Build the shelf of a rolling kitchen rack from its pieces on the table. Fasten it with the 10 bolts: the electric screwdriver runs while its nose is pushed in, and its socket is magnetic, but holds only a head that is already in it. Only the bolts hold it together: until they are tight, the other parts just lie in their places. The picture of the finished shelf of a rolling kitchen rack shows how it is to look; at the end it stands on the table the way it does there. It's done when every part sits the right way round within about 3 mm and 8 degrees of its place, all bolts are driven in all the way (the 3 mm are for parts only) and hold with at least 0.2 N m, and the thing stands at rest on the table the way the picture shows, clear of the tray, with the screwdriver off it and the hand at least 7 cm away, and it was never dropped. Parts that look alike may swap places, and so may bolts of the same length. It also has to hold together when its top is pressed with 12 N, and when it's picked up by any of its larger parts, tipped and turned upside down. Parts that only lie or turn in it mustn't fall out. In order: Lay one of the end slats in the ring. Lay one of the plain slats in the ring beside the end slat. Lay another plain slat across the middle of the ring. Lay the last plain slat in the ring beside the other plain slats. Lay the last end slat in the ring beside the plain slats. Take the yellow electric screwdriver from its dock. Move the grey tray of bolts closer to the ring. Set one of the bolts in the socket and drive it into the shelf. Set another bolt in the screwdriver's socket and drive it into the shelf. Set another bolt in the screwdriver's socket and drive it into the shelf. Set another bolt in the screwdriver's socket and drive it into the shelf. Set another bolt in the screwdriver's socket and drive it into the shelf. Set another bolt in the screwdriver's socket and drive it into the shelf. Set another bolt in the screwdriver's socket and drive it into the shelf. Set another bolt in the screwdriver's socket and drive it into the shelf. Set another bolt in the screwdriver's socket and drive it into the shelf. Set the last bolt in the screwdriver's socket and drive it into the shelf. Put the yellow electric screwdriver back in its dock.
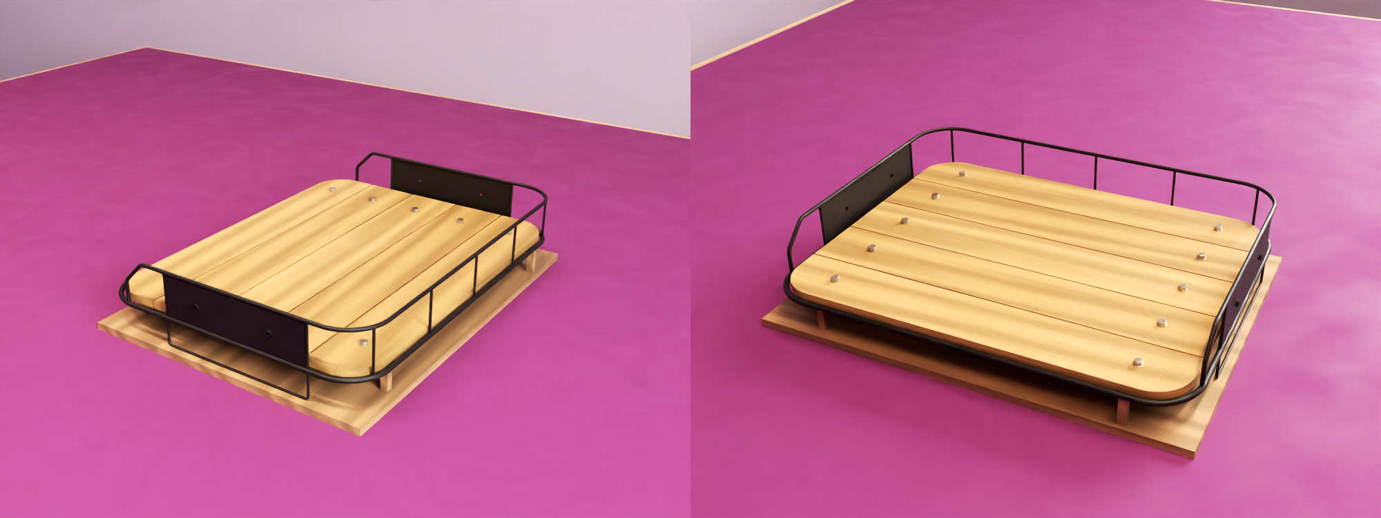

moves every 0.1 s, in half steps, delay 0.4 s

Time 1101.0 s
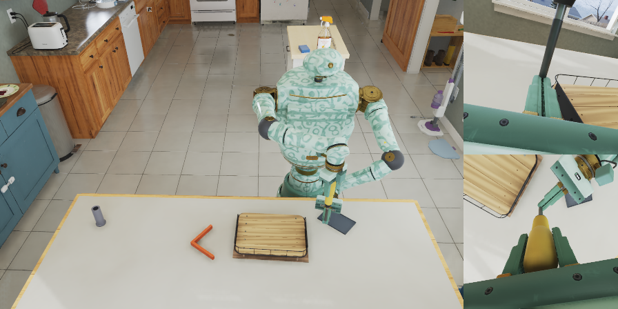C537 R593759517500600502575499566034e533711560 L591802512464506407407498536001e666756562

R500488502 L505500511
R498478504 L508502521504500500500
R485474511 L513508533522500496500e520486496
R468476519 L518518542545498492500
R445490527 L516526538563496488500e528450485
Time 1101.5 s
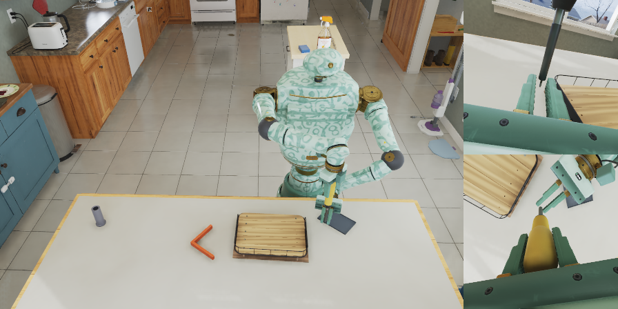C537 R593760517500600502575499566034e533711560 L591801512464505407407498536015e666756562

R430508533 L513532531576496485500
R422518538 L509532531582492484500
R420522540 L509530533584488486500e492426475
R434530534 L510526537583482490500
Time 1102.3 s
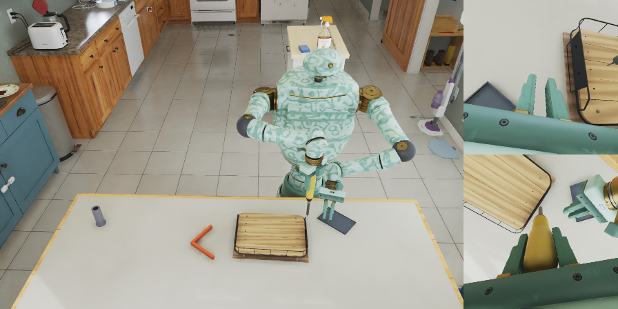C537 R573759526500600501575499566034e509710564 L597813526475573436403487523015e672739557

R500522504 L508510523532422505494
R502510504 L510510521520418504500
R502500502 L508510519512418505500
L508510517510418505500
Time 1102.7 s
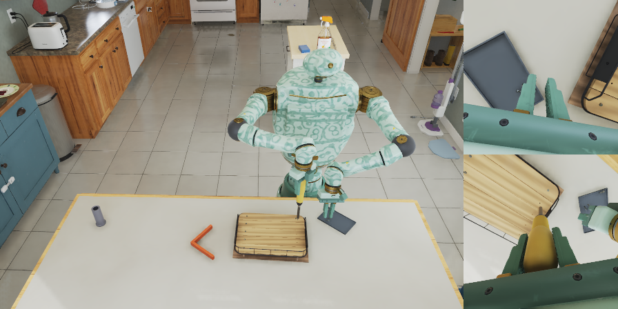C537 R567768529500600502575499566034e502716566 L600819535488595473402484490015e669732554

L506510517508416503500
L507510515508416501500e492494497
L507508515508418501503
L507506515506422501500
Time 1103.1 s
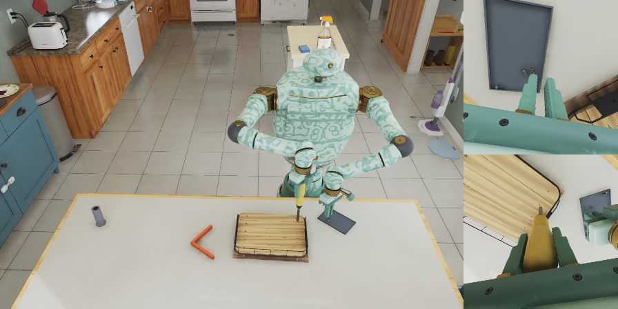C537 R567772530500600502575499566034e502718566 L602821541494599489427488433012e668733554

L507506513506428501500
L505512509504450500495
L502518504502474498500
L500512502500490500500
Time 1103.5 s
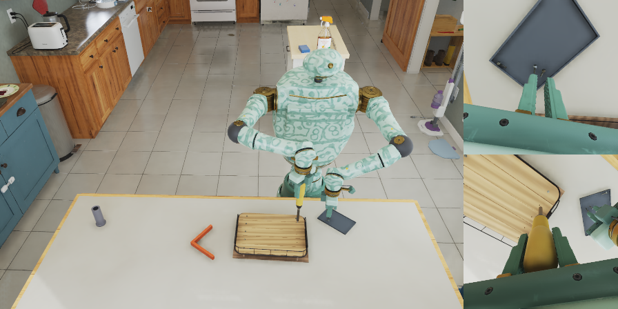C537 R567772530500600502575499566034e502718566 L603824546499600493490493401012e667733554

L500504502500496500500
hold
R500498502
hold
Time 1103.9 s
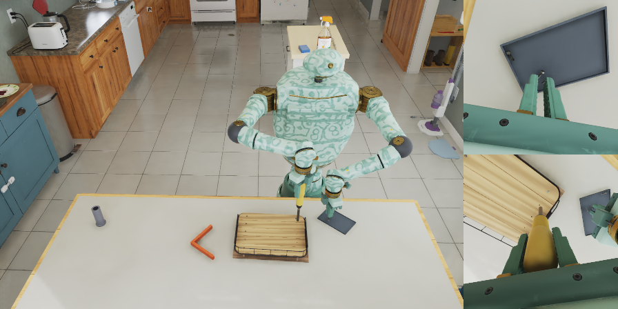C537 R567772530500600502575499566034e502718566 L604827548501600496529496404010e666734554

hold
hold
hold
hold
hold
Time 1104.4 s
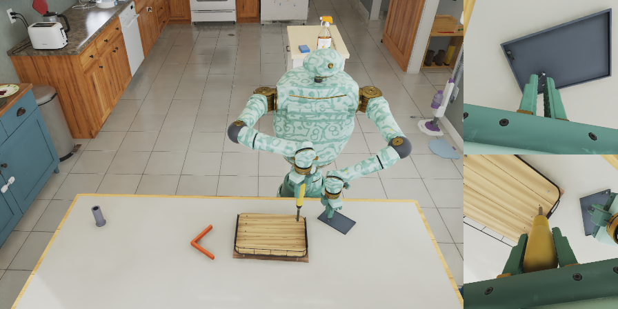C537 R567772530500600502575499566034e502718566 L604828548501600496530496405010e666734554

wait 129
L500498500500494500500
L500498500500486500500
L498498500500482500500
L498498500500482500500
L500498500500488500500
hold
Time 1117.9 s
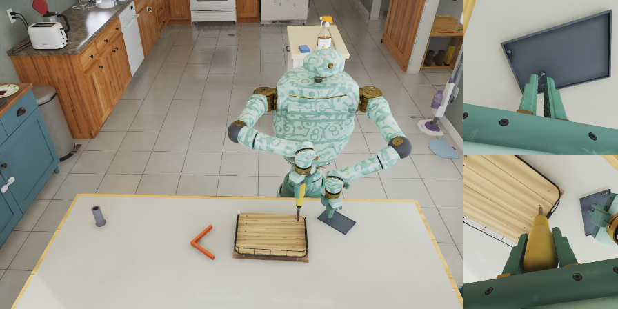C537 R567772530500600502575499566034e502718566 L604828548501600496534496406010e666734554

hold
hold
hold
hold
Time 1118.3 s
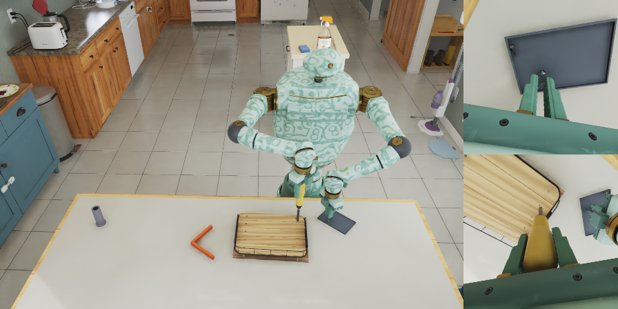C537 R567772530500600502575499566034e502718566 L603827548502600496543496410010e665734554

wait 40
R500502502
R498508502
R498512500
R498510500
R498510502
R498510502
R500508502
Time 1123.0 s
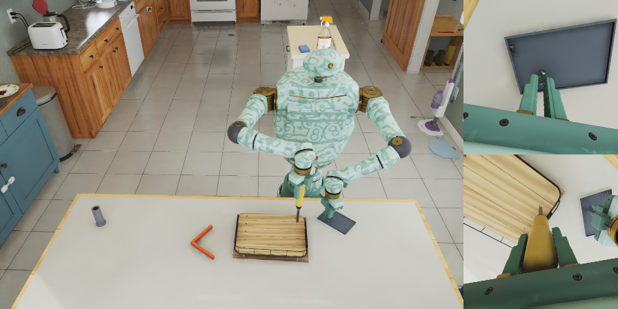C537 R566774530500600502575499566034e502719566 L603827548502600496543496410010e666734554

R500508502
R498510502
R498510502
R498510502
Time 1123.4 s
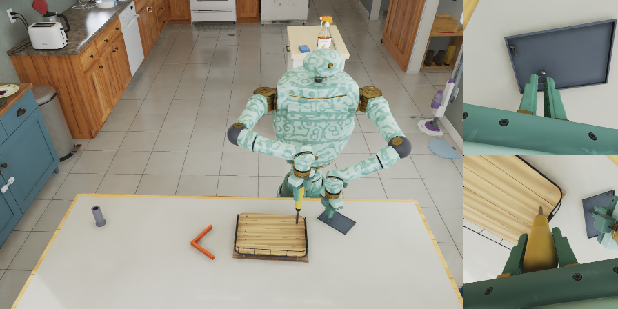C537 R566777529500600502575499566034e501721566 L603827548502600496543496410010e666734554

R498510500
R498510500
R498510502
R498508502
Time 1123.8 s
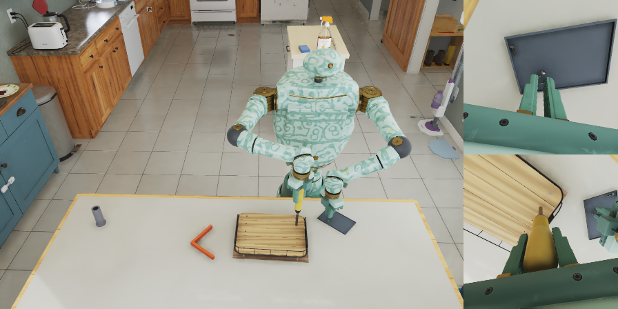C537 R566779530500600502575499566034e501723566 L603827548502600496543496410010e666734554

R498508502
hold
hold
hold
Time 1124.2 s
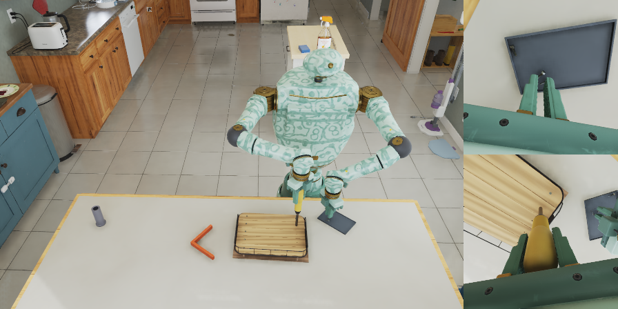C537 R566781529500600501575499566034e501723566 L603827548502600496543496410010e666734554

hold
Re502482498
R498508500
R498508500
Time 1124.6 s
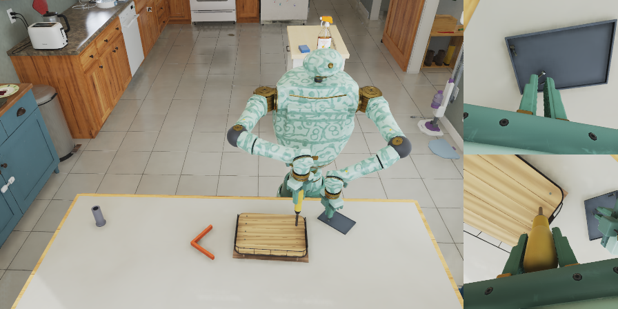C537 R566781529501600502575498566034e501724566 L603827548502600496543496410010e666734554

R498510502
L504502500
L512508501
L516514504
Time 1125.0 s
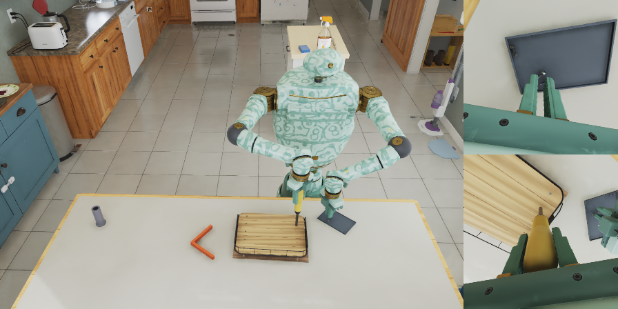C537 R566781529501600502575498566034e501721566 L603827548502600496543496410010e666734554

R498510500 L514516503
L508516503
L504514500
L502510500
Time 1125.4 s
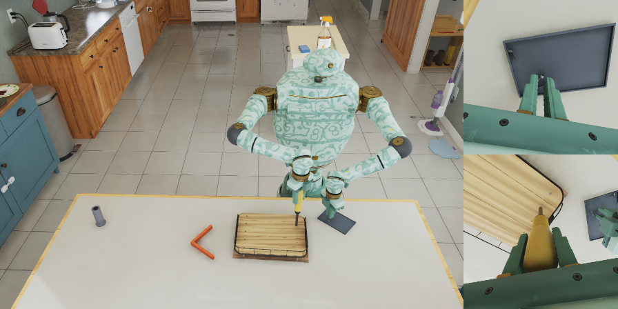C537 R566781530501600502575498566034e501721566 L605829548502600496543496410010e667734554

L500504500
hold
L500500500500500500496
hold
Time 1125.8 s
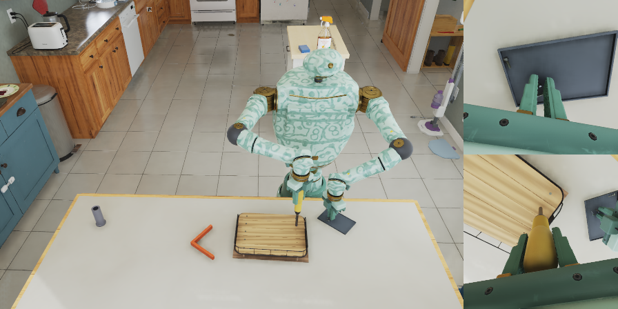C537 R566781529501600502575498566034e501721566 L607832549502600496543496410010e668737555

R498510502
L502498504
L507500513
L510500517
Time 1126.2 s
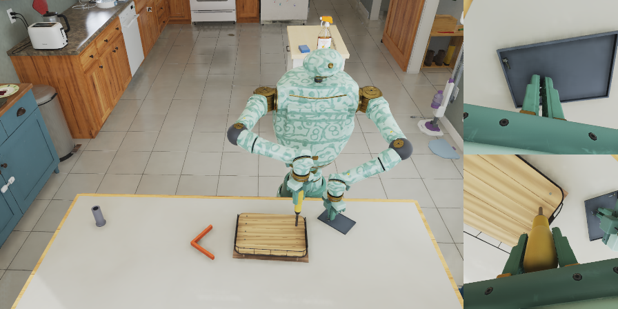C537 R566781529501600502575498566034e501721566 L607832549502600496543496410006e668737555

L512500517500500500505
R498510500 L509500511
hold
L500494500
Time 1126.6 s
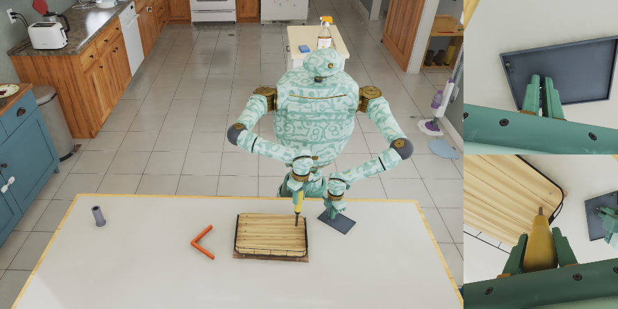C537 R566782530501600502575499566034e501721566 L608832551502600496543496410006e669737555

L498488500
L490482497
L483480492
L479484488500500500503
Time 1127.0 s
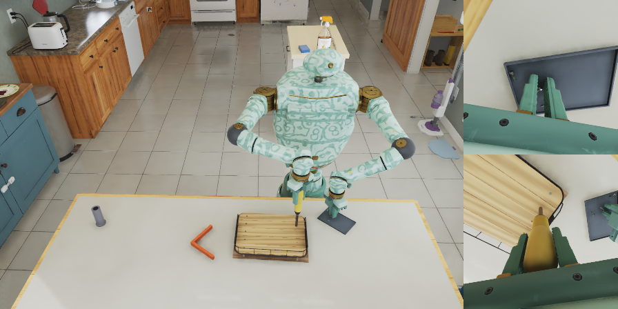C537 R566782529501600502575498566034e501722566 L609832553502600496543496410011e671737556

R498510500 L483492490
L490496495500500500495
R498510502
hold
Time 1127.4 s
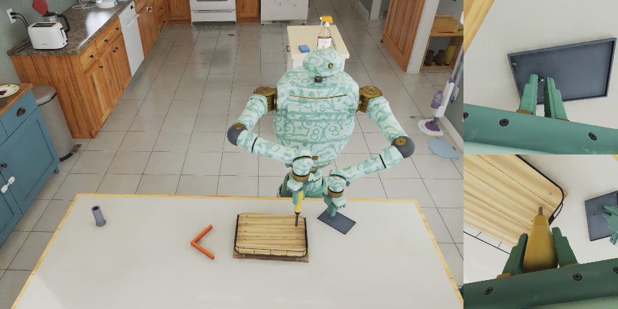C537 R566782529501600502575498566034e501722566 L607829552501600496543496410011e669735555

hold
hold
R498510500
hold
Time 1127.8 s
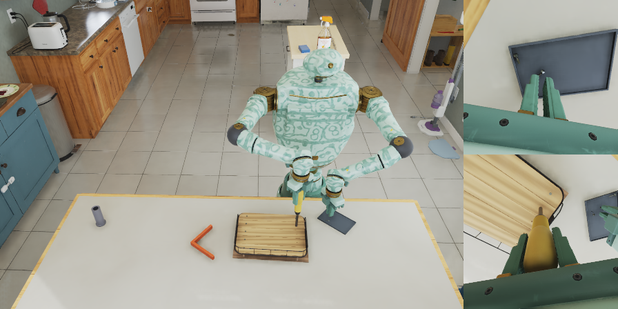C537 R566782529501600502575498566034e501722566 L605828551502600496543496410009e667734554

hold
hold
hold
hold
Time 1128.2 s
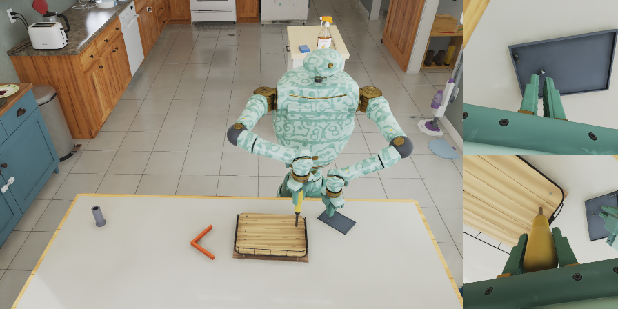C537 R566782529501600502575498566034e501722566 L605828551501600496543496410009e667734554

hold
hold
hold
hold
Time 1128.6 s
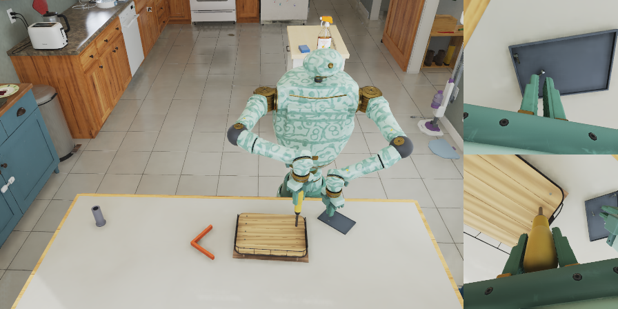C537 R566782530501600502575498566034e501722566 L605828551501600496543496410009e667734554

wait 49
L498500500500502500500
L498502500500510500500
L498506500500520500500
L498508502500534500500
L498510504500544500500
L498512502500542500500
L498512502500532500500
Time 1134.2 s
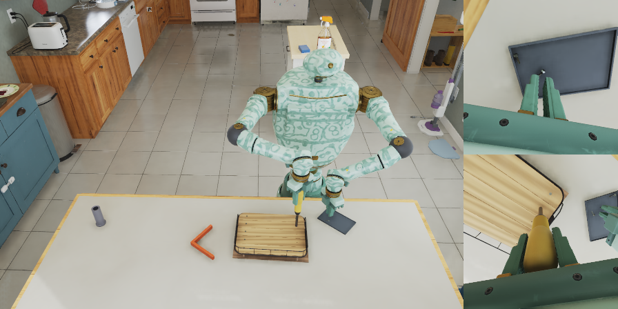C537 R566782529501600502575498566034e501722566 L605828551501600496540496409009e667734554

L498512502500516500500
L500510500500504500503
L502506500500500500503
L502502500500500500503
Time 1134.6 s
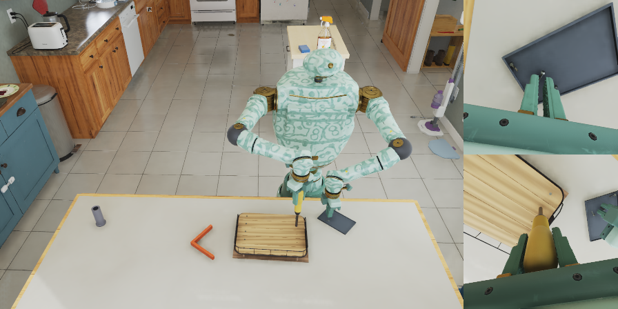C537 R566782529501600502575498566034e501722566 L605830551500600496512496401009e667737555

L500500500500500500503
L498500500500500500503
L498500500500500500495
hold
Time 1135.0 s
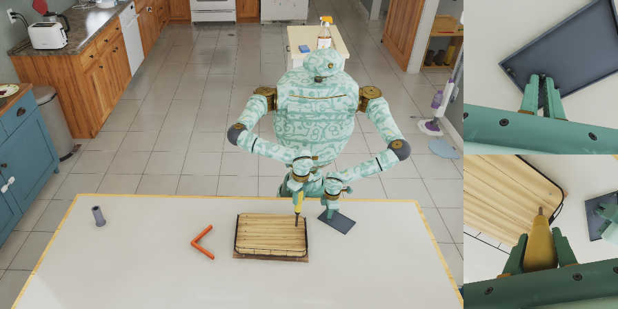C537 R566782529501600502575498566034e501722566 L605832551500600496505496400009e666738555

hold
L502500500
L506500501
L508500501
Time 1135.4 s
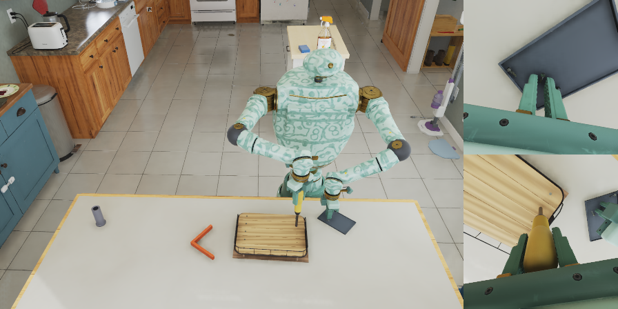C537 R566782529501600502575498566034e501722566 L605832551500600496505496400003e666738555

hold
hold
hold
hold
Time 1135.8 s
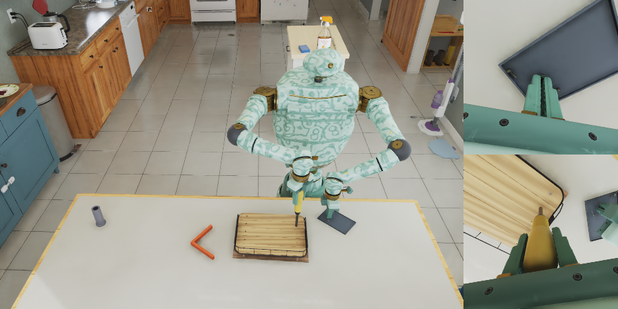C537 R566782529501600502575498566034e501722566 L605833551500600496505496400003e667738555

hold
hold
hold
hold
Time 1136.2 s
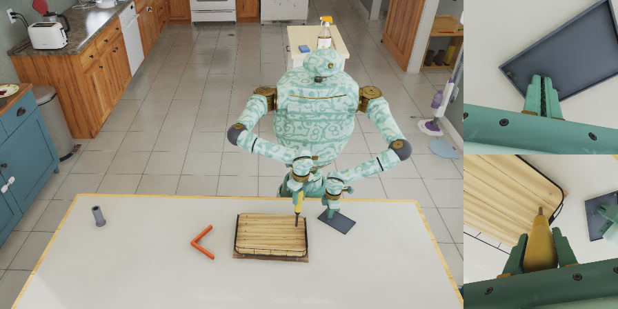C537 R566782529501600502575498566034e501722566 L606833551500600496505496400003e667738555

L500500498500500500497
hold
L500498500
L500488502
L498474500498502500500
L495458489488514503504
L492448477477530506500
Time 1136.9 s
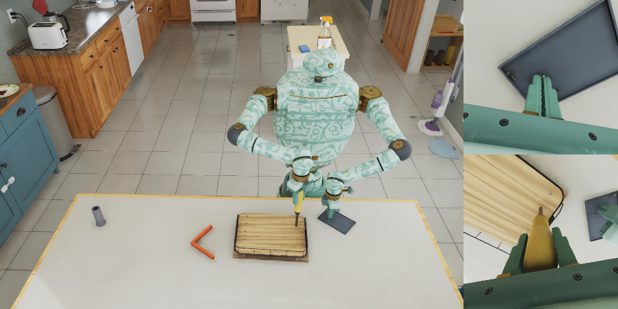C537 R566782529501600502575498566034e501722566 L606833551500600496505496400002e667738555

L487460467463546504500e508472499
L480478458453558503500
L478482454448562499500
R498512500 L480482456442560492500
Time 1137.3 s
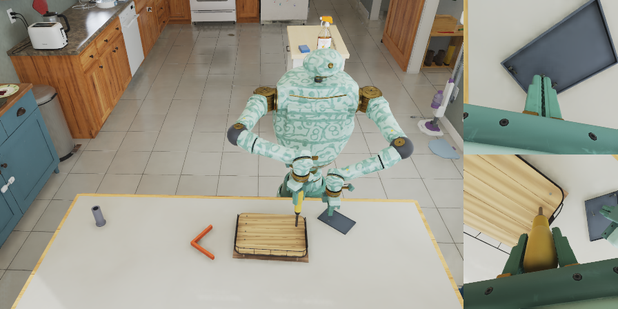C537 R566782529501600502575498566034e501722566 L605827550499600492500492400002e669735555

L482480458441558488500
L482480460439554484500
R496510502 L482478460438550478500
L482476460436548474500e490528503
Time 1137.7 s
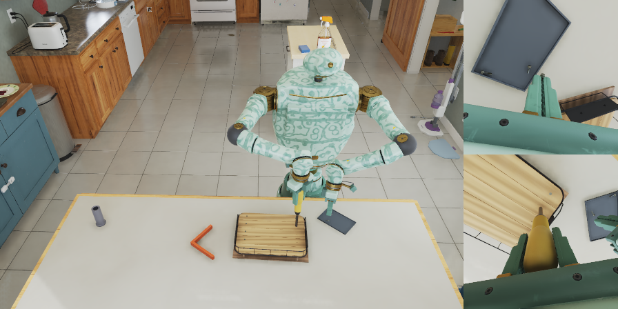C537 R566782530501600502575498566034e501722566 L602820540487592463462461416002e670731555

R498510500 L484478460435542469500e499550510
R498510500 L486478462433536465500e501560514
L486476462431530463500e494558516
L483476464432526461500e488552515
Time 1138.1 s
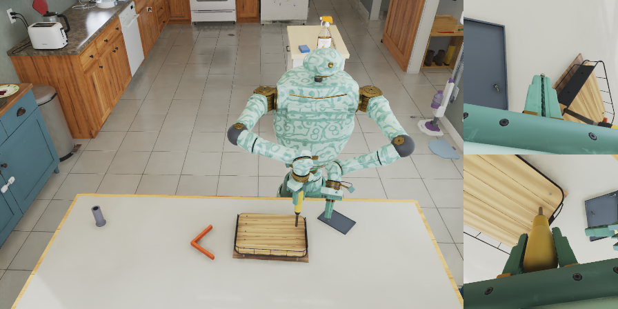C537 R566782530501600502575498566034e501722566 L598815529476570433428440464002e668733555

L485478468436518459500e484550515
L489480471441512464500
L490484479456508474500e485528509
L493490489474502483500
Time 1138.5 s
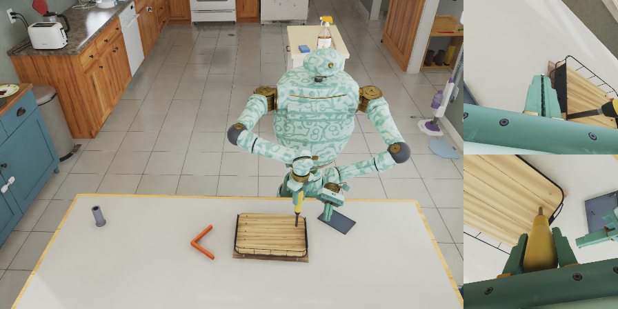C537 R566782529501600502575498566034e501722566 L594808519468539414411457514002e667744557

L498496496489500493500
Le504506504
hold
L500500500500500500500
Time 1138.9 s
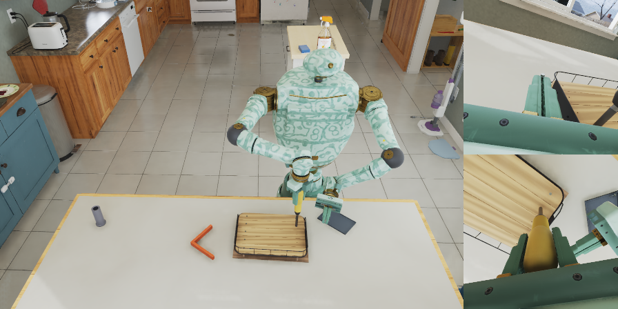C537 R566782529501600502575498566034e501722566 L591803513464511407407490535002e664752559

hold
hold
hold
hold
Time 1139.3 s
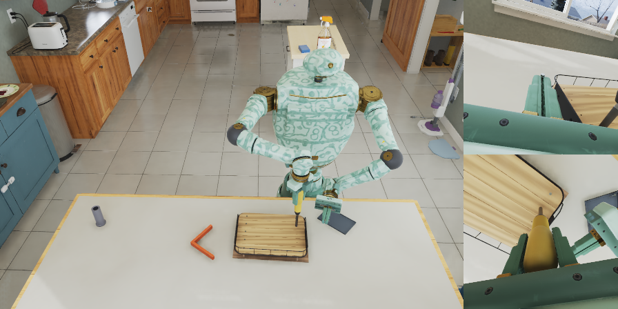C537 R566782529501600502575498566034e501722566 L591801513464506407407498536002e664754560

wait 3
R498508500
R498498500
R500488500
R500478502 L500500500
R502458502
R504434502500500500500
R504422502
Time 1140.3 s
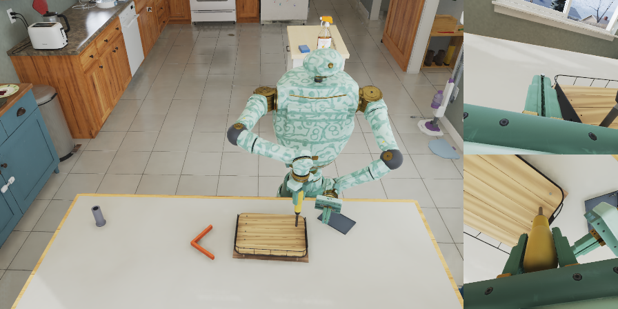C537 R566781529501600502575498566034e501721566 L591801512464505407407498536002e664754560

R506412499
R515412493
R540426486
R561448476
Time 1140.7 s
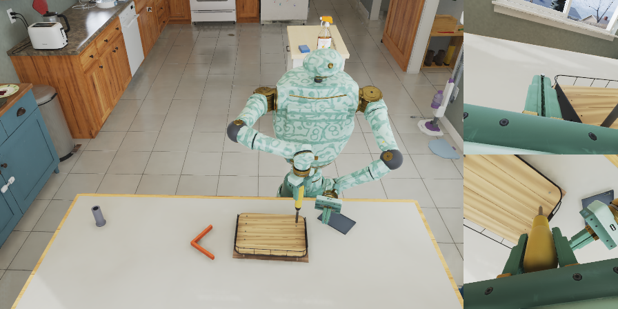C537 R566773530500600502575499566034e501716566 L591801512464505407407498536002e664754560

R578472468
R582488464
R574492467498500500500
R559492472
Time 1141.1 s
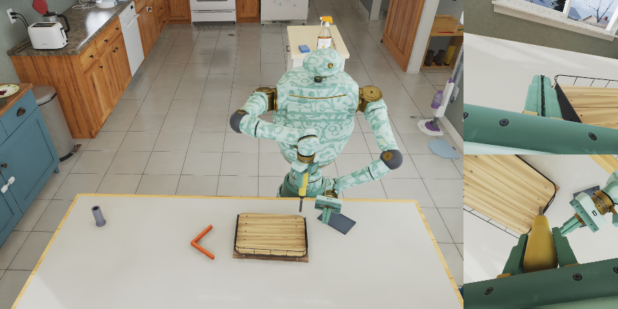C537 R570755528500600502575498566034e507704566 L591801512464505407407498536002e664754560

R538496480
R521500490
R508500497498500500500
hold
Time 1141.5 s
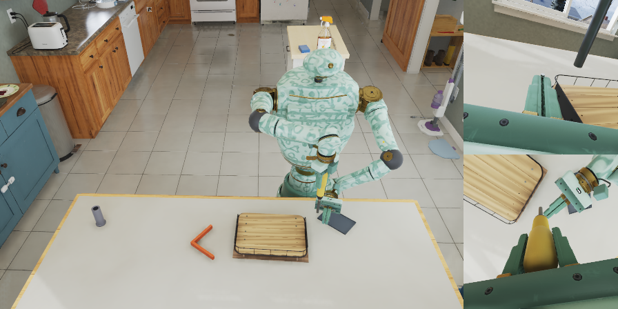C537 R587752520500600503575498566034e526703562 L591802512464506407407498536002e664754560

hold
hold
hold
hold
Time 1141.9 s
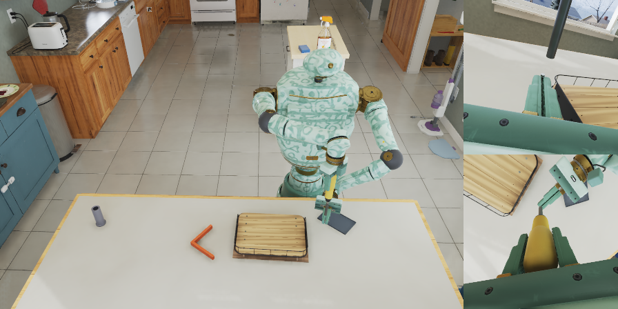C537 R593751517500600502575499566034e534703562 L591801512464506407407498536002e664754560

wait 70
R500500500
R500504500
R502506500
R500508500
R500508500
R500508500
